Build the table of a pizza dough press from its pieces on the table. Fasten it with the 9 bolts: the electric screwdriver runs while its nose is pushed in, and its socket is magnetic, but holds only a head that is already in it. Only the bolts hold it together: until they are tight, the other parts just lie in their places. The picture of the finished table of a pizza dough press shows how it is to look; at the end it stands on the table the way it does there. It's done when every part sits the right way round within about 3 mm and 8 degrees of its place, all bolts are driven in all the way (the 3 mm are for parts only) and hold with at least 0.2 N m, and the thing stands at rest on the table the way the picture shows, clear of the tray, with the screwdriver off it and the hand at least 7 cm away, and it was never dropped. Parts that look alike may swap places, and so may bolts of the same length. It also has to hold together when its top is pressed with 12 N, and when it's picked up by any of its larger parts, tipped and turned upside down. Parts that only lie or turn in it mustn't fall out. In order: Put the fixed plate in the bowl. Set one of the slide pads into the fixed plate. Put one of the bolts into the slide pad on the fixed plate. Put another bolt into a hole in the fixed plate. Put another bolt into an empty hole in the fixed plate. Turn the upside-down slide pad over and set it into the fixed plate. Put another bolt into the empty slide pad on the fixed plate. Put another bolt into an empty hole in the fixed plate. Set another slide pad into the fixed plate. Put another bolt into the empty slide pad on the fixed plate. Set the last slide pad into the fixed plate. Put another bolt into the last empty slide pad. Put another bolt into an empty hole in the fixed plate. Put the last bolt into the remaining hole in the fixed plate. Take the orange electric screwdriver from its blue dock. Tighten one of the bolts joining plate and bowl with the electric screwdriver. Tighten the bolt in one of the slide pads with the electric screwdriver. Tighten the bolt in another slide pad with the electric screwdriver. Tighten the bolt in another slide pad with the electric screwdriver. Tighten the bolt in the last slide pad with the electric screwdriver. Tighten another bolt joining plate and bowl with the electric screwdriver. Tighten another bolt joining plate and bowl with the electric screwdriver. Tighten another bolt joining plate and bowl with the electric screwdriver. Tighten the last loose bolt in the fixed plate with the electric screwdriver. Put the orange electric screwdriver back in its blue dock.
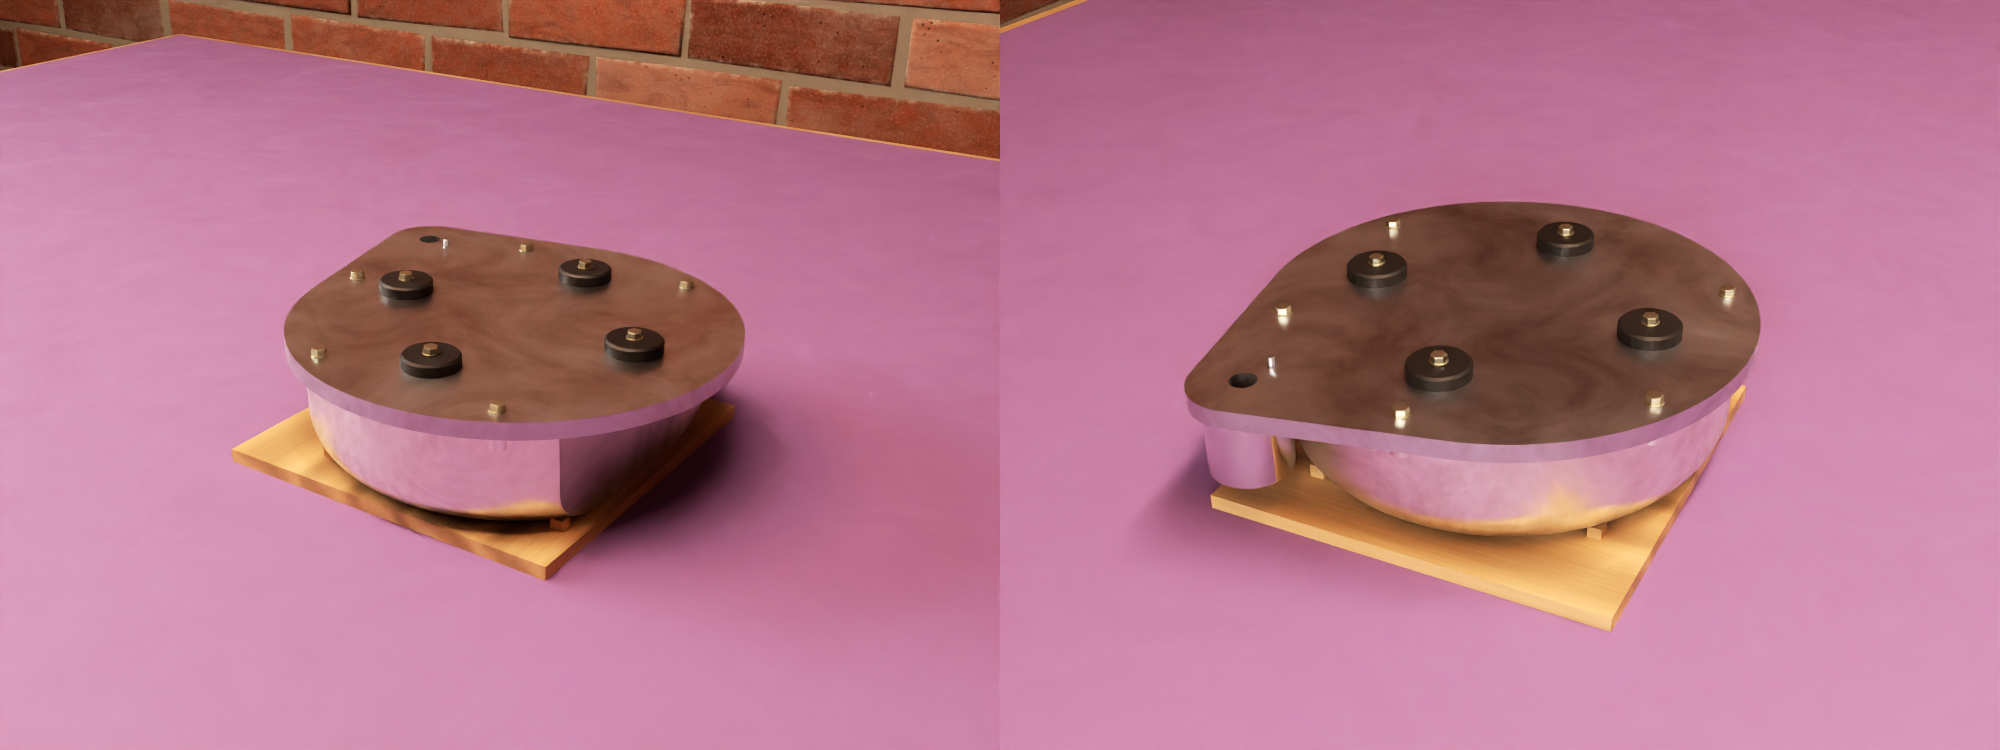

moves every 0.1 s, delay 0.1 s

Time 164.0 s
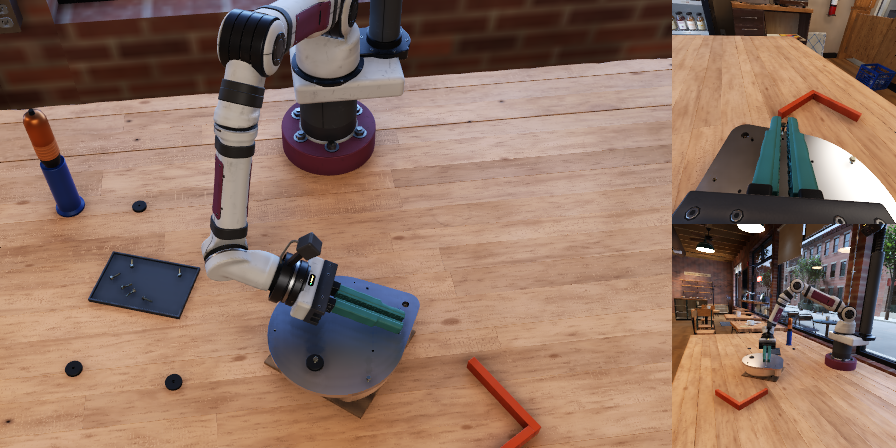C551 R522722386592533480479501402007

R500504499
R500503500
R500502500
R500502500
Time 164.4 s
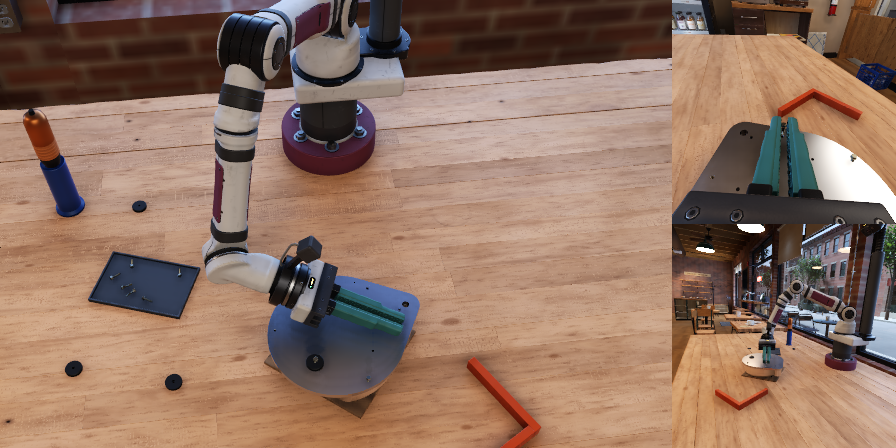C551 R522724386592533480479501402007

R500502500
hold
hold
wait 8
R500501500499500498500
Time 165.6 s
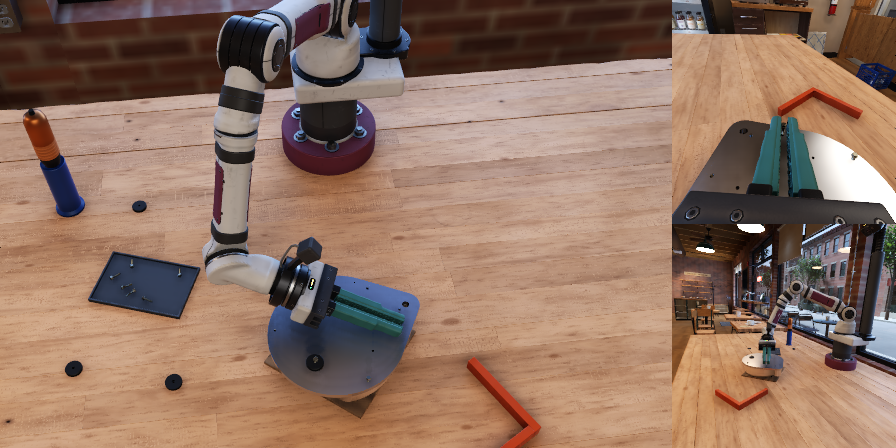C551 R522724386592533480479501402007

R500501501
R500501501
R500502500
R500503500
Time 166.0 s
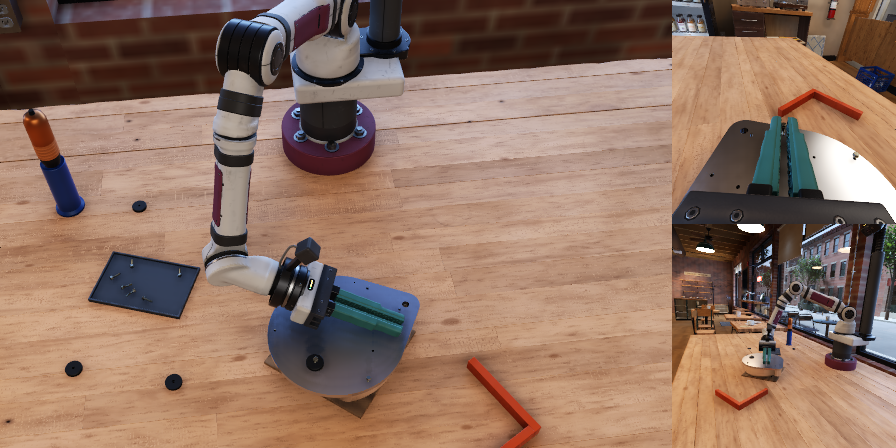C551 R522725386593531480479501402007

R500502500
R500502500
R500502499
hold
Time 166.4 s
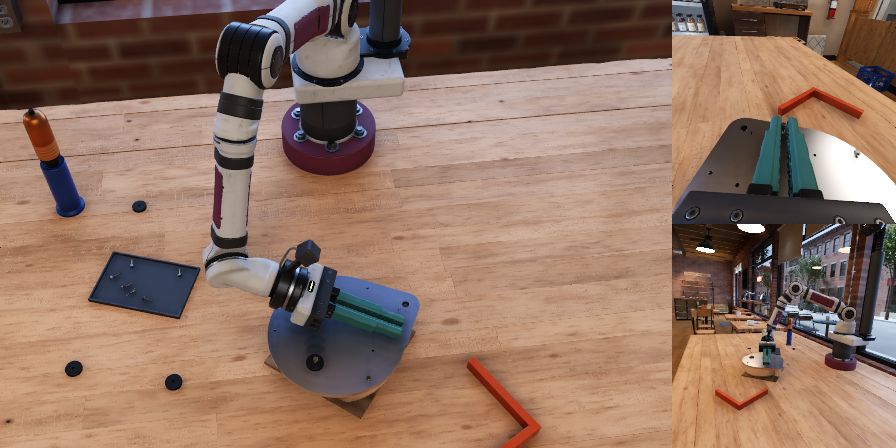C551 R522726386593531480479501402007

hold
hold
hold
hold
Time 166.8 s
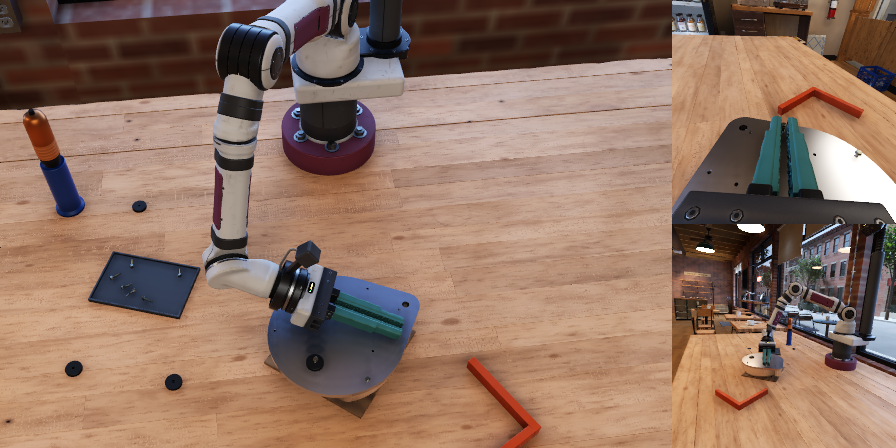C551 R522726386593531480479501402007

hold
hold
hold
hold
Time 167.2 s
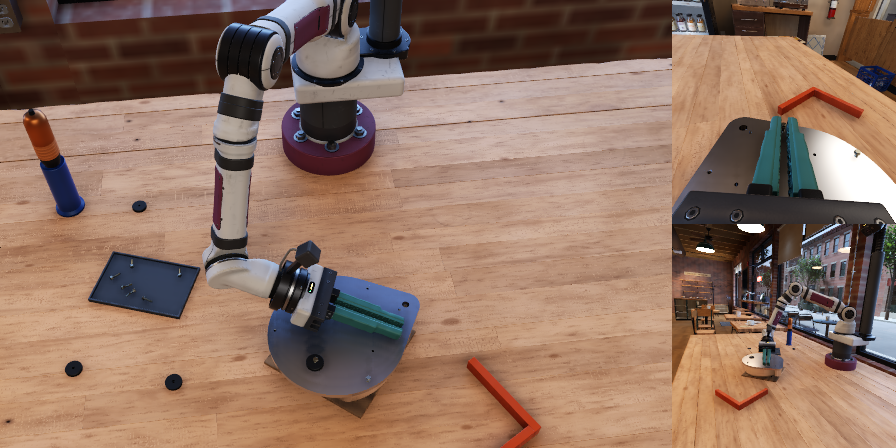C551 R522726386593531480479501402007

R500500500499500499500
R500500500498500499500
R500500500497500500500
R500501500
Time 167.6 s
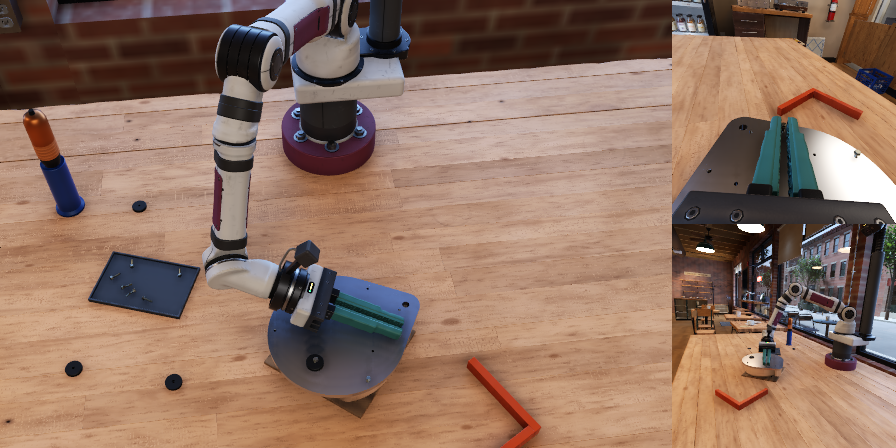C551 R522726386593530479479499402007

R500502500499500500500
hold
R500500500500500500505
R500500500
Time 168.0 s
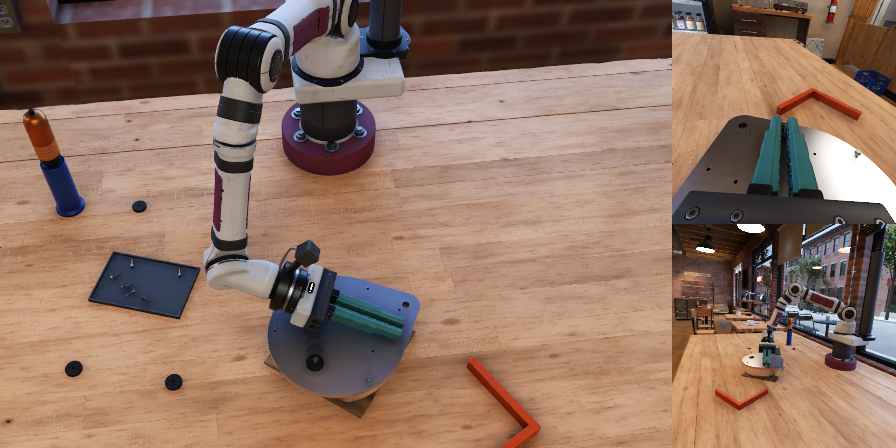C551 R522726386593530479479497402007

hold
hold
hold
hold
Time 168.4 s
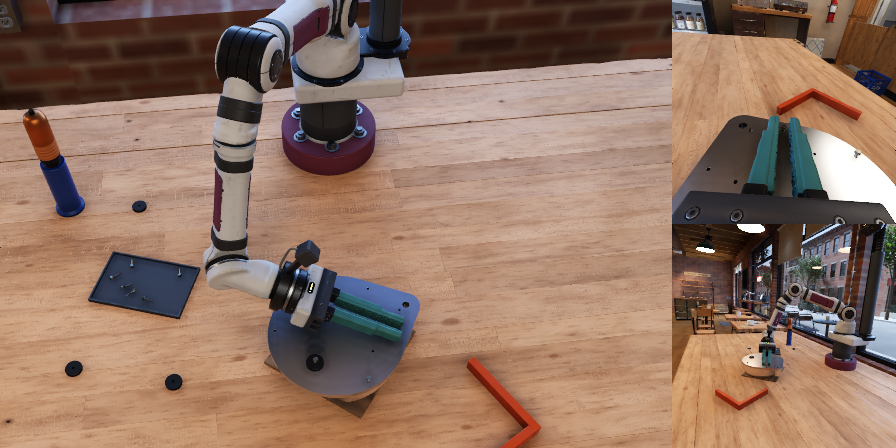C551 R522726386593530479479497402012

hold
hold
hold
hold
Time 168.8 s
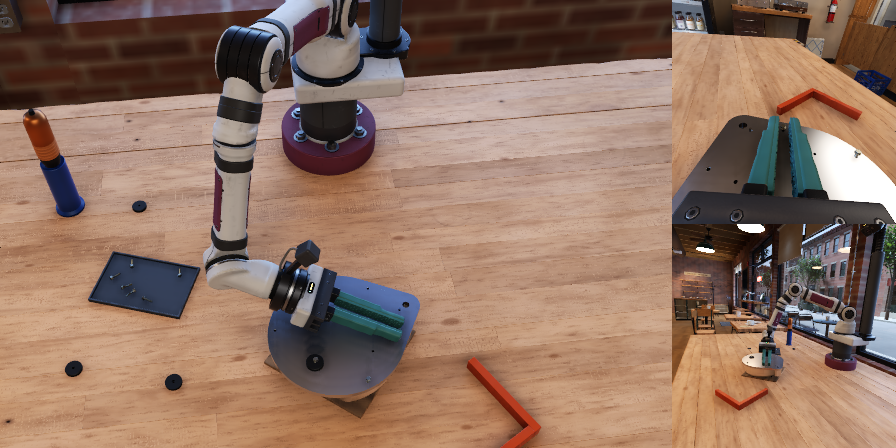C551 R522726386593530479479498402012

hold
hold
hold
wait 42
R500498500
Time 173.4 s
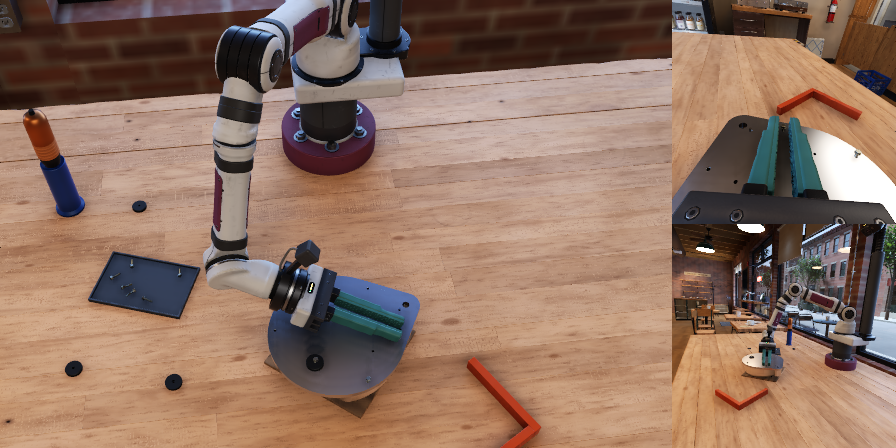C551 R522726386593530479479498402012

R500494500
R497489500499498501500
R492484499498496504500
R482484497495492509529
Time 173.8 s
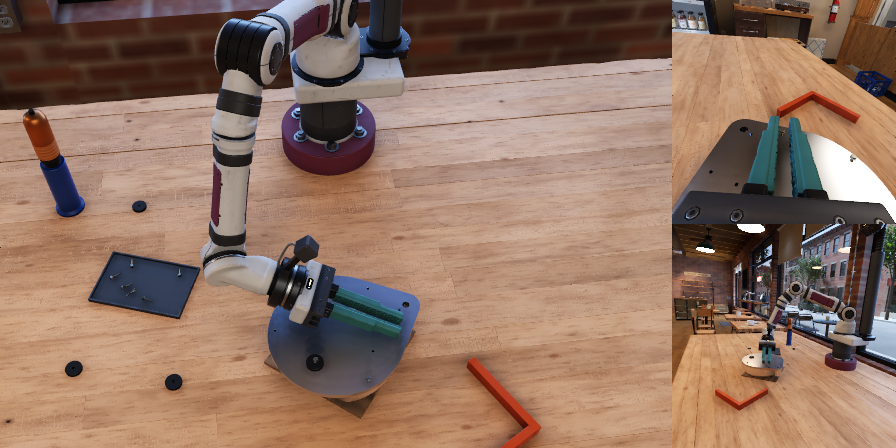C551 R521723386593531480481496402012

R466490494492486515500
R454496492491481519500
R448498490491480521500
R447499490490481522500
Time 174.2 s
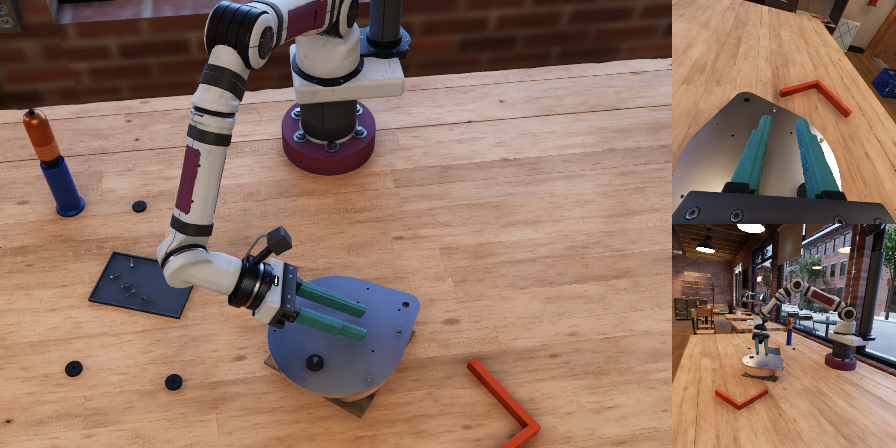C551 R504719383585553498508482402041

R447501490490482523500
R447504491490483523500
R446506492491484523500
R445508493491484523500
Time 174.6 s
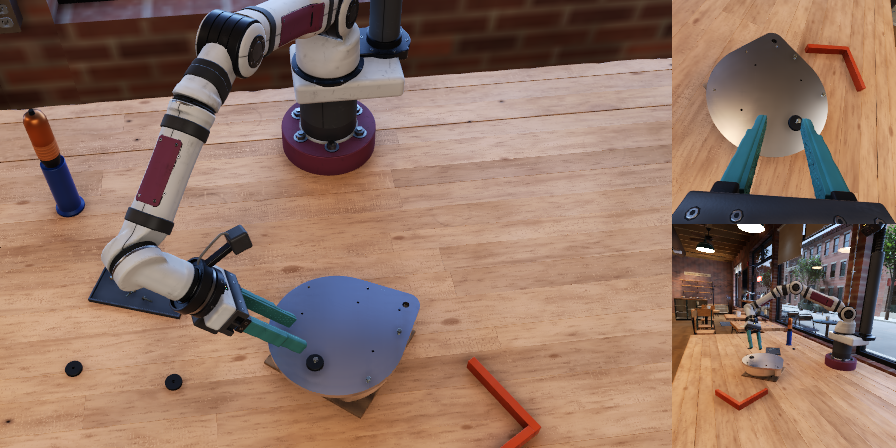C551 R481720379563577507539477411041

R445511493491484524500
R446514493491484524500
R447517493492485525500
R450521494492486525500
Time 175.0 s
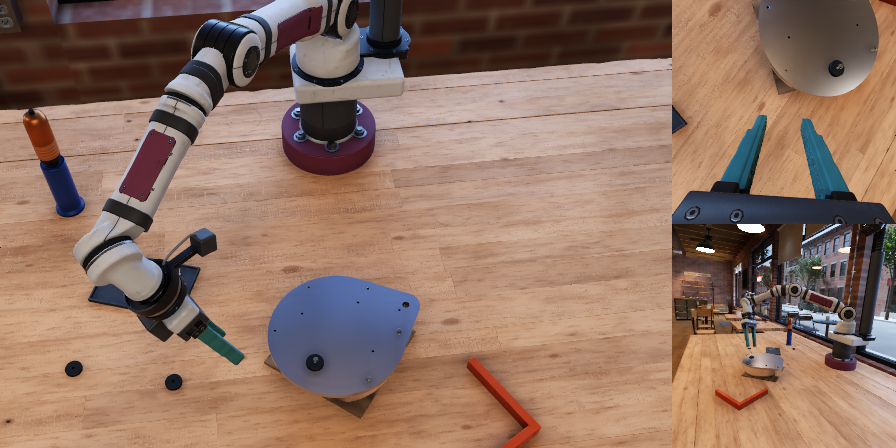C551 R458726377532594507564484425041

R455526495492486525500
R464527496494488521500
R477523496496492515500
R487516498497496509500
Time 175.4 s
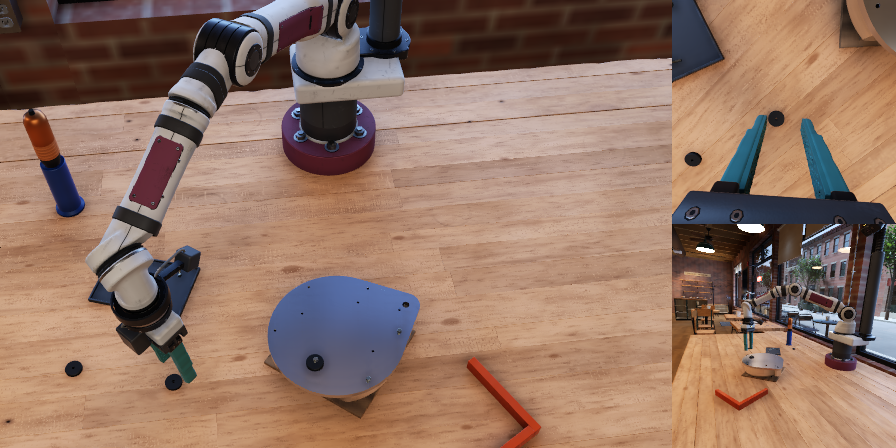C551 R443736375504600502578498438041

hold
R499502500
hold
hold
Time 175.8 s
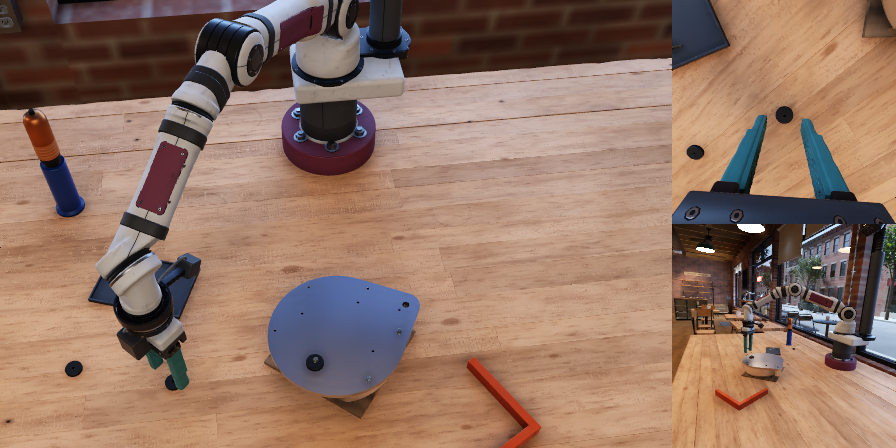C551 R442738375500600500579500438041

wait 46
R500499500
R499493500501502501500
R499486500503505503496
R500478500505512507500
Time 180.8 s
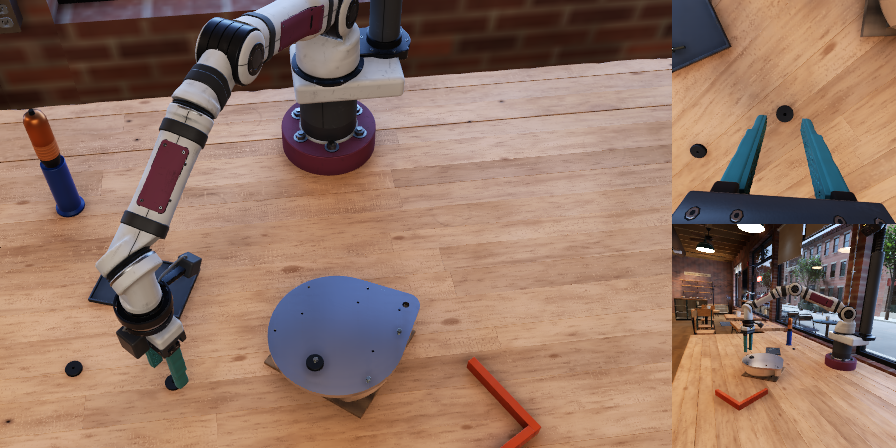C551 R442735375498600502577503436041

R500474500508519512500
R499479500509525516500
R499487500508529520500
R499494501504530523500
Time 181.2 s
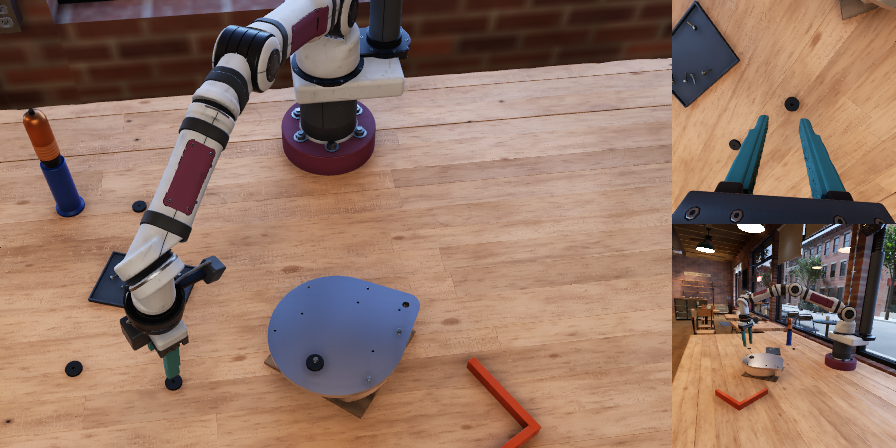C551 R441726375480597517548525416037

R500498501501529526500
R500501501497527527500
R500503500494526527500
R500509500490524527500
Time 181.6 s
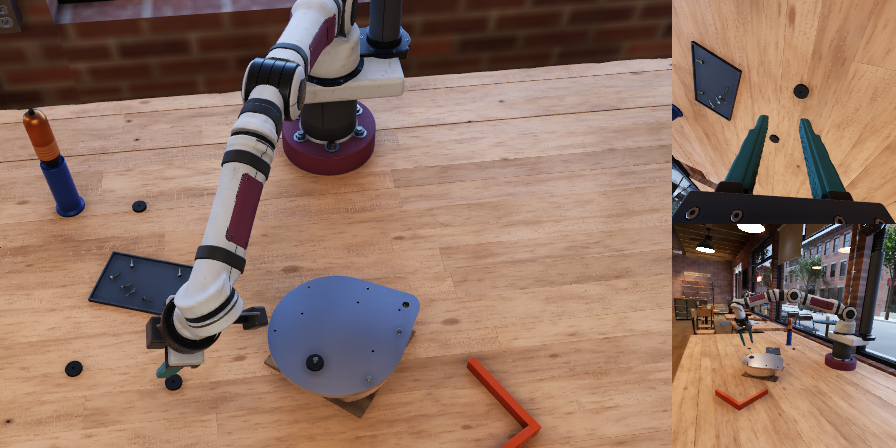C551 R441726375455585528499531405037

R500516500488522527500
R500524500487519525500
R500529500488515521500
R500526500491510514500
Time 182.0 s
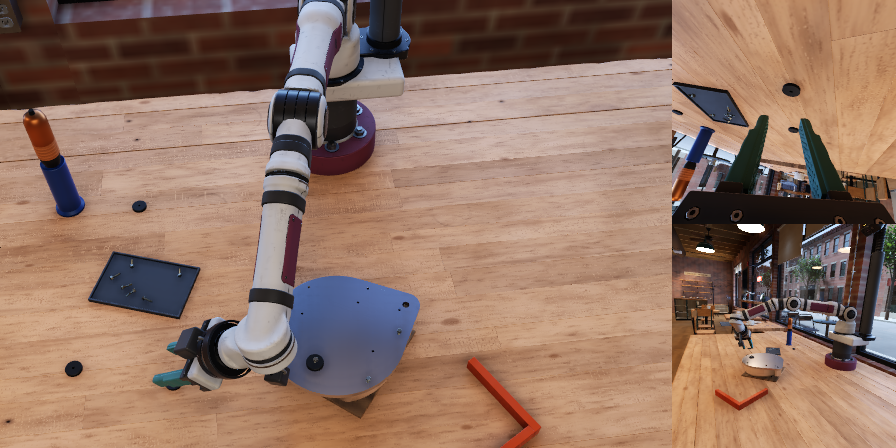C551 R441735375435570530465508407037

R500519500495505507500
R500510500
hold
hold
